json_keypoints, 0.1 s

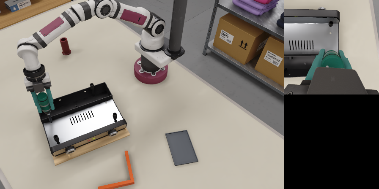R 547 6 175, 12 19 -97, 93 -35 5, 34. Camera 692 694 970, -44 -48 -76, -75 66 1
{"arm": {"points": [532.5, -16.8, 291.7, 521.7, 15.8, 173.6, 572.3, -3.3, 176.0]}}

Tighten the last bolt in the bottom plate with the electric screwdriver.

{"arm": {"points": [535.1, -36.1, 291.4, 539.0, -0.2, 176.5, 557.7, -7.4, 176.7]}}
